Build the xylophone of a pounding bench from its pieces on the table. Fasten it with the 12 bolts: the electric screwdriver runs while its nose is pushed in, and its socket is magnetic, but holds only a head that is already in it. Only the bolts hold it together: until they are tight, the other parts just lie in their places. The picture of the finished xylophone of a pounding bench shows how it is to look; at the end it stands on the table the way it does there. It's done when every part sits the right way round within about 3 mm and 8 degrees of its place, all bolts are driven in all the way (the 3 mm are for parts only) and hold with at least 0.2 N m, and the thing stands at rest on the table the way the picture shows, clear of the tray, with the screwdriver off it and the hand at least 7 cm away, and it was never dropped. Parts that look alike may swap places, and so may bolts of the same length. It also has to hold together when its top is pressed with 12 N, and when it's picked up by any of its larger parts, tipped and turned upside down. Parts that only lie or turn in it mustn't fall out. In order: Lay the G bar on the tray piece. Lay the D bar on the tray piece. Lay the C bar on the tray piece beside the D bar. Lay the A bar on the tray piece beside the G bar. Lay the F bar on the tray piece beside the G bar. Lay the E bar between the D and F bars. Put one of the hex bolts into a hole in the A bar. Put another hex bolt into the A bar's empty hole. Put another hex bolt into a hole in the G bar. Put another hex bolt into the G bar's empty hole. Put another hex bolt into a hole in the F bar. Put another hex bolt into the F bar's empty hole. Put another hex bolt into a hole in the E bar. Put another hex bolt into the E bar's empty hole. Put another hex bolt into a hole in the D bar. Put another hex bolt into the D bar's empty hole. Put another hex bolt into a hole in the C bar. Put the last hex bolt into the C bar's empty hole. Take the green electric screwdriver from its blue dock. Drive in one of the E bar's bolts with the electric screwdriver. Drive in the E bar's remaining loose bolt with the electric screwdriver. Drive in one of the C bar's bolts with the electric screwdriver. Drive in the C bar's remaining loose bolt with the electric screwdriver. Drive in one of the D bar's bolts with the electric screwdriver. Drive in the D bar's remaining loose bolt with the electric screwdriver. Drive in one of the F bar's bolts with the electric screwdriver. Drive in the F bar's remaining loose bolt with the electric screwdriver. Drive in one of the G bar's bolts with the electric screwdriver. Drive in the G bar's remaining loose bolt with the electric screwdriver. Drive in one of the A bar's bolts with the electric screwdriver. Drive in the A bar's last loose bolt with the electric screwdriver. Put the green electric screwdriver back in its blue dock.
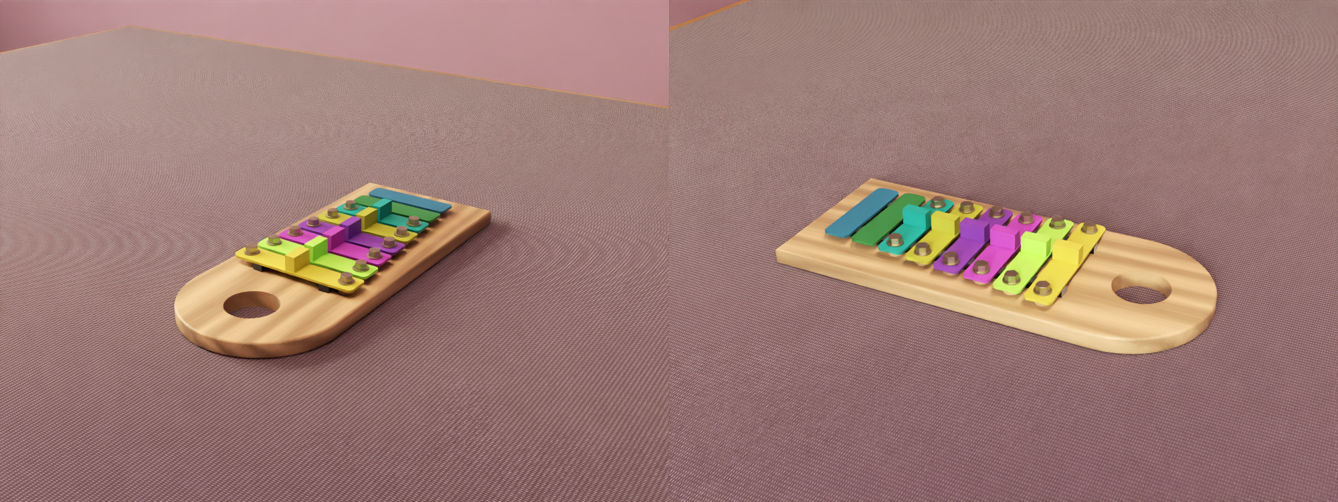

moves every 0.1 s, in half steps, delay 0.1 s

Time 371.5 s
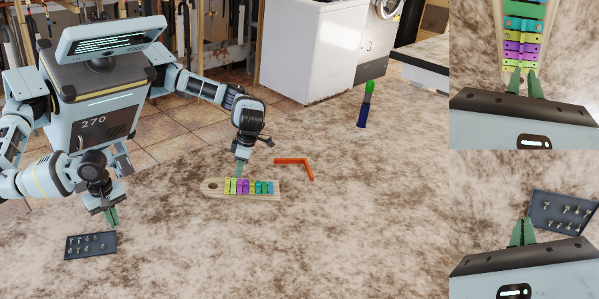C531 R424709491521598499424515437004e338675493 L512702550482598500481497402016e512665624

R552484539491468480500 L448476463497514516500
R552484537491470480500 L450474463498512514500
R554486540489470482500 L449478465497512516500e486492463
R554484538489472482500 L451478465497512516500
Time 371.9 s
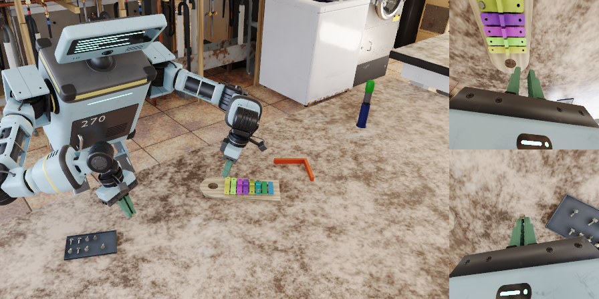C531 R435705500534594499443520420004e343676494 L501697542471596501472492404016e510662617

R556482538487470480500 L452478463495512515500
R554480538485472479500 L452478461495512515500
R552482537485472481500 L454478464495512515500
R554484538485472481500 L452478463495512515500
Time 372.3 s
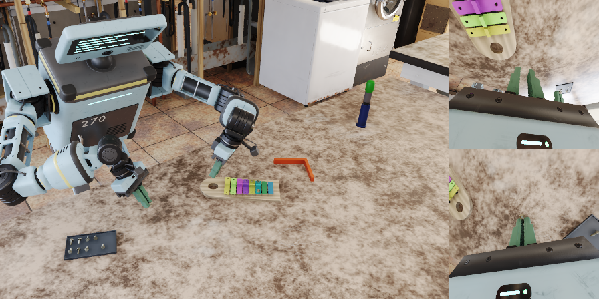C531 R447701508547588498464517408004e349677495 L491692534461592501465486407016e505661608

R555486536483474481500 L450476461495512515500
R555484536483474481500 L450474461495510515500
R553482536483474481500 L450476463493510515500
R551484533483478483500 L453480466494510513500
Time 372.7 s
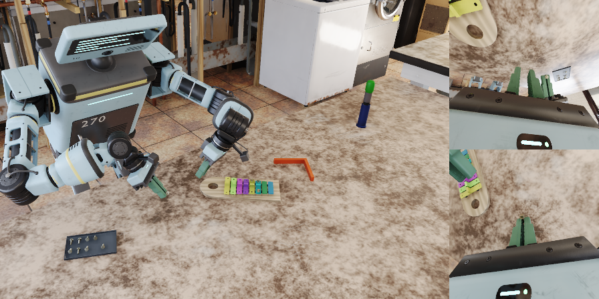C531 R459698516559580498485509401004e356678497 L480687526450587501459478411016e500660599

R544486530484482485500 L456488472496510511500
R533488522486484487500 L461498479496508510500
R518492513491490492500 L469508489497504508500
L475516494e500510500
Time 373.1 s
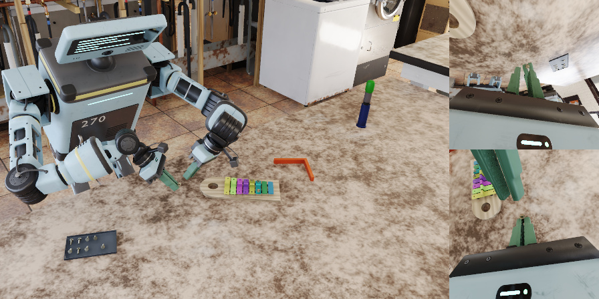C531 R466696521567575498497500400004e360679498 L472686521444583502456473414016e495661594

Re501496496 L482520497
R500500500 L490516500
L496510501
hold
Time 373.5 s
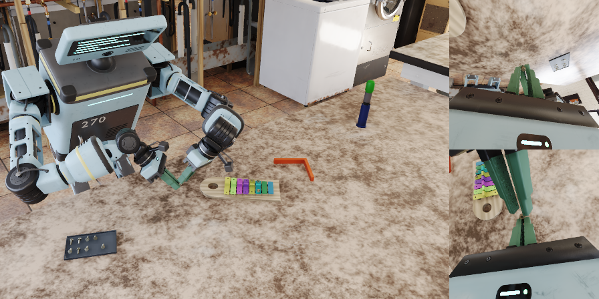C531 R466696521567575498497500400004e360678498 L469689521444583502456472415016e496662595

L500502500
hold
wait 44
L498502500500500502500
L496508501501500504500
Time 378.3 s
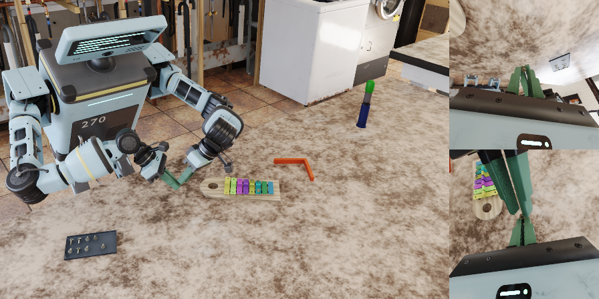C531 R466696521567575498497500400004e360678498 L469690521444583502456472414016e496663595

L496512501
L494510501
L494506499
L498504500500498500500
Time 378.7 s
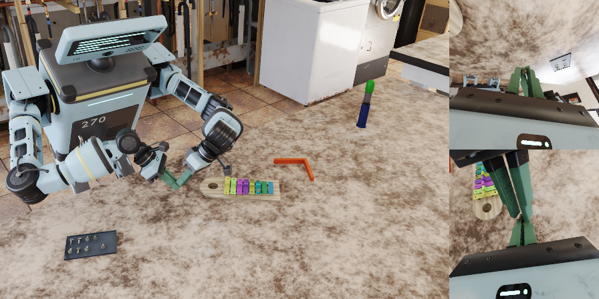C531 R466696521567575498497500400004e360678498 L468692521443582502457472414016e495664595

hold
hold
L500498500500500500484
hold
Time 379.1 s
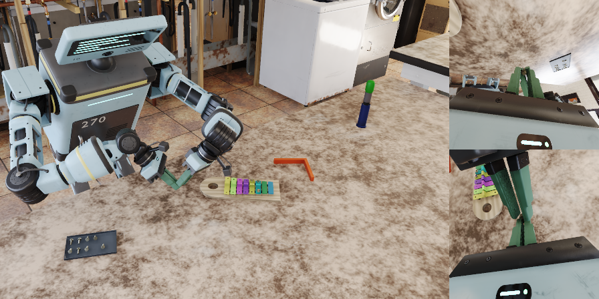C531 R466696521567575498497500400004e360678498 L468692521442582502458472414015e496665595

hold
hold
R500500500500500500514
R500500500500500500506
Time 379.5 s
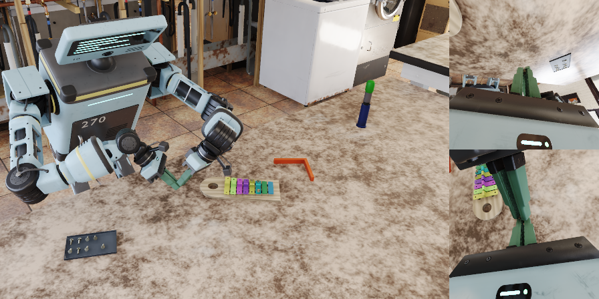C531 R466696521567575498497500400004e360678498 L468692521443582502458472414007e495665595

hold
hold
hold
R496498501 L502496500
R490494500 L506492499
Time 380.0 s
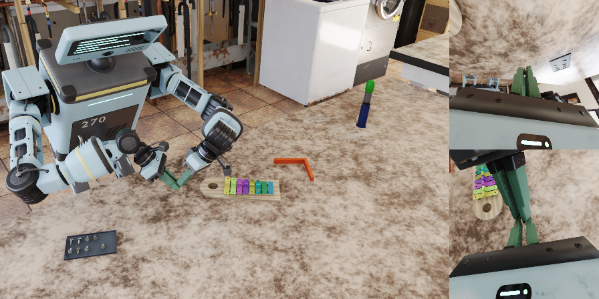C531 R466695521567575498497500400010e360678498 L468692521442582502458472414007e496664595

R480490499502502500500 L516486501
R472488497504504503500 L522482504500500498500
R465494490507508505500 L531484507503496494500
R462498483511514508500 L539490511504494490500
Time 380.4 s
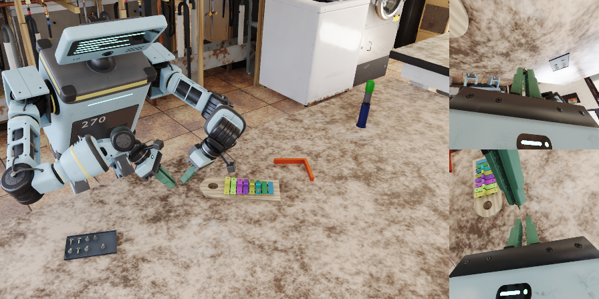C531 R460693520565576498494503400010e356677496 L473688522444583502458473413007e496662595

R460508475516520513500 L544500516504492489500
R460514471520524516500 L547512520504492487500
R461518467521526518500 L551518521507490485500
R463518467519528518500 L549518521507490485500
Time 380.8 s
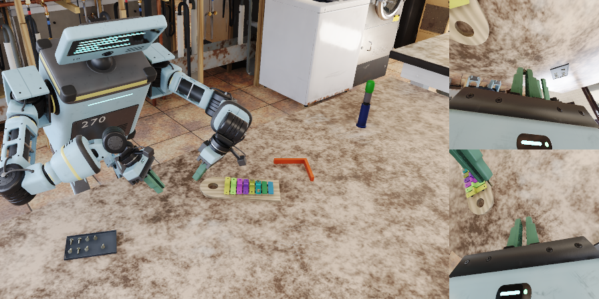C531 R452696514556583498476514404010e351677495 L483690526452588501462480410007e500661599

R461518465519528518500 L549518521505488483500
R459516465517528517500 L547518520505488483500
R458518462515530519500 L547518522505488485500
R459520465515530519500 L549518523505490485500e518494525
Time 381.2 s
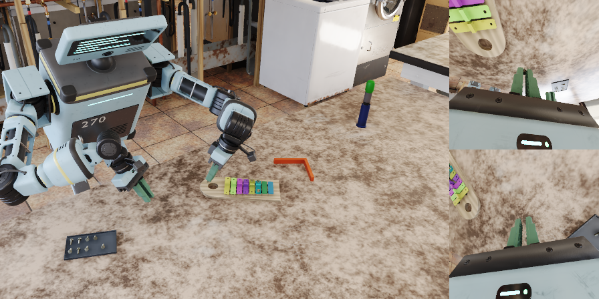C531 R443700507545589498454521414010e347677494 L493694530463593501468488406007e503660604

R459520467515532519500 L549518523503490484500
R459518467513532518500 L551516521503488484500
R459518467513532518500 L551518521503488484500
R459520469511532518500 L551520521503488484500
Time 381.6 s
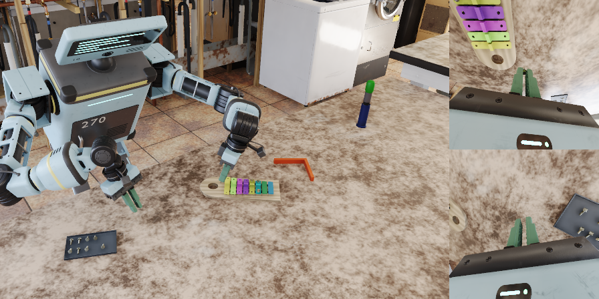C531 R434704499532595499432522430010e344677494 L504698535474596501475494403007e507660609

R461518467509532518500 L549520523503488484500
R461518465509532518500 L549518523503488484500
R461518465509532518500e488490498 L549518521501488484500
R459518467507532517500 L549518521501488484500
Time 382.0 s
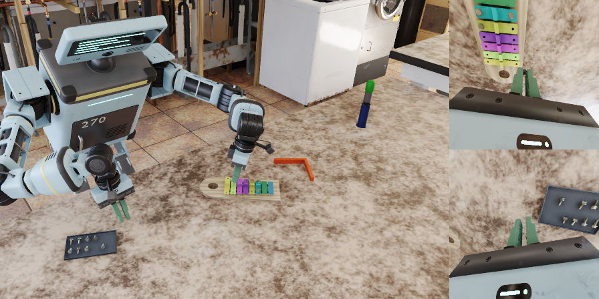C531 R426708492519598500415516450010e342676493 L515702540485599500483498401007e509660615

R457516466505534517500 L547518520501488484500
R459518469505534517500 L545520520501488484500
R464518471503530517500 L542520517500488486500
R470520474501526516500 L534522516500490490500
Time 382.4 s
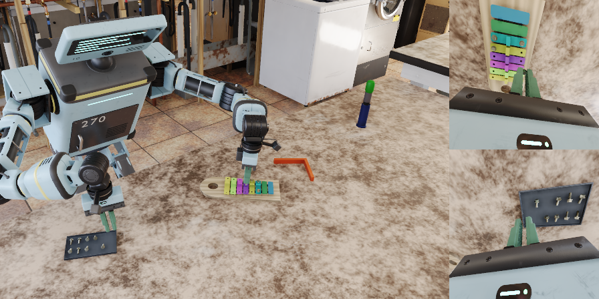C531 R417711485506600500404506473010e339675493 L524706544496600500492500400007e511661619

R475524479500522512500 L525526510499494494500
R482526487501514508500 L513526506501498496500
R489526492501508504500 L506524503
R497522495 L502518500
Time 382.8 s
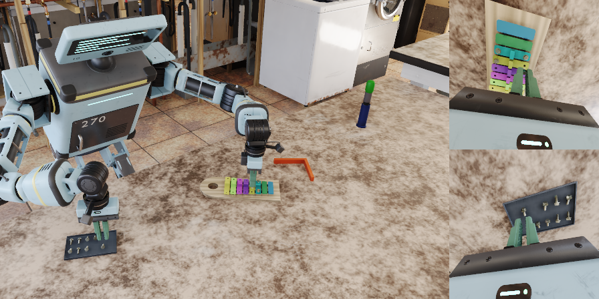C531 R413717482500600500401500484010e339676493 L528711546500600500495500400007e511663621

R500514498 L500510500
L500504500
hold
hold
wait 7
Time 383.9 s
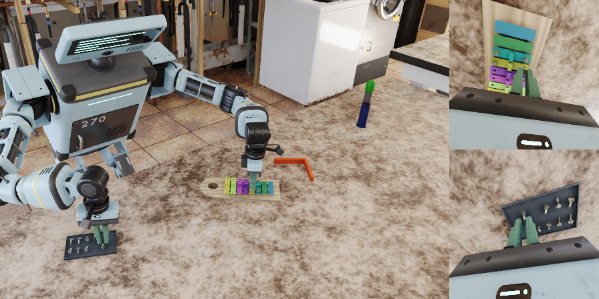C531 R413718482500600500401500484010e338677494 L528713546500600500495500400007e511664621

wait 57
L498504500
R498502498 L498510498
R498506498 L498510498
R498510498 L502506500
R500510500
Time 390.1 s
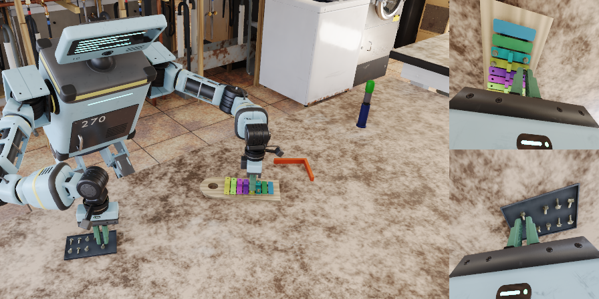C531 R413719481500600500401500484010e338677494 L528714546500600500495500400007e511665621

R500510500 L500502502
R500510500 L496502499
R500508500
L500504498
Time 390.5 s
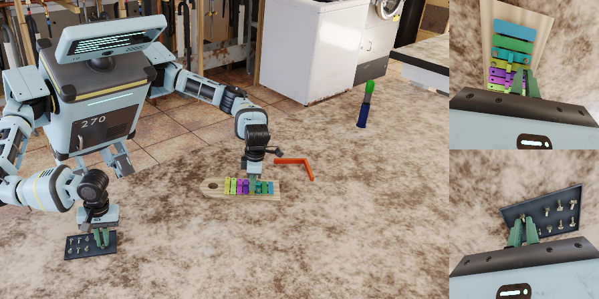C531 R413721481500600500401500484010e338678494 L528715546500600500495500400007e511665621

L504508499
R500500500500498500490 L504510501
L500506502
L498504502
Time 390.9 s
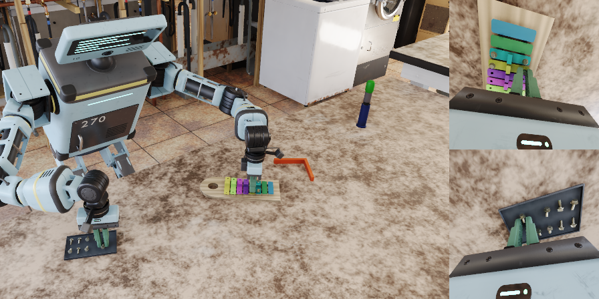C531 R413722481500600500401500483004e338678494 L528716546500600500495500400007e511666621

L498502500
hold
L500502500
hold
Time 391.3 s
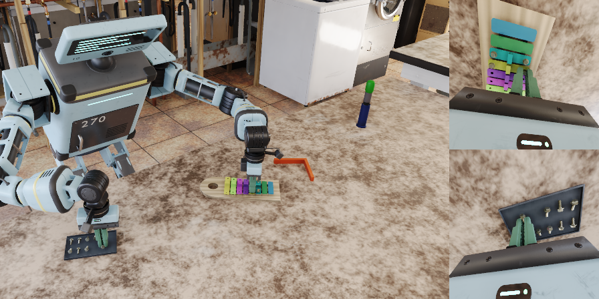C531 R413722481500600500401500483004e338678494 L528716546500600500495500400007e511666621

hold
hold
hold
hold
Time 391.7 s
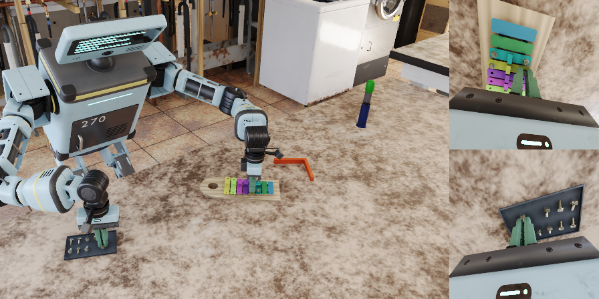C531 R413722481500600500401500483004e338678494 L528716546500600500495500400007e511666621

Re501510504 Le480560488
hold
hold
hold
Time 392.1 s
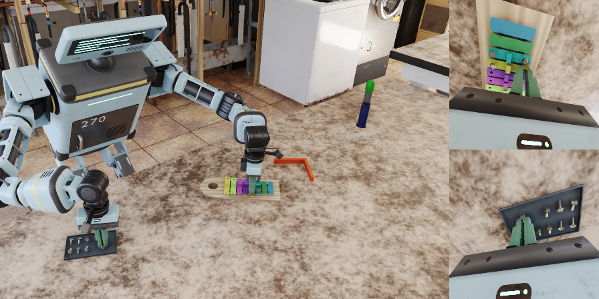C531 R413722481500600500401500483004e338679494 L528716546500600500494500400007e508673619

hold
hold
hold
hold
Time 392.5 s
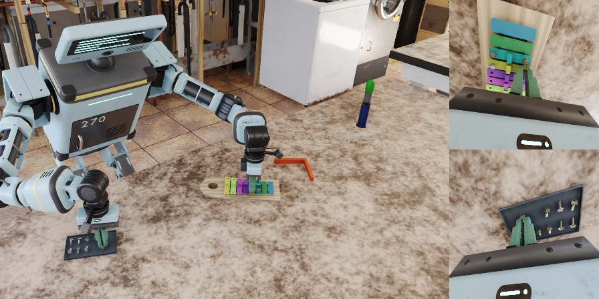C531 R413722481500600500401500483004e338679494 L528716546500600500494500400007e508673619

hold
hold
hold
hold
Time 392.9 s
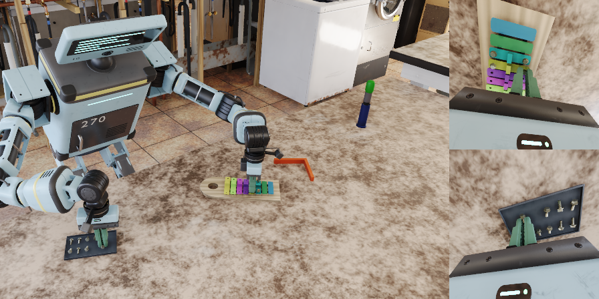C531 R413722481500600500401500483004e338679494 L528716546500600500494500400007e508673619

hold
hold
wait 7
L502504500500500500514
L502504500500500500509
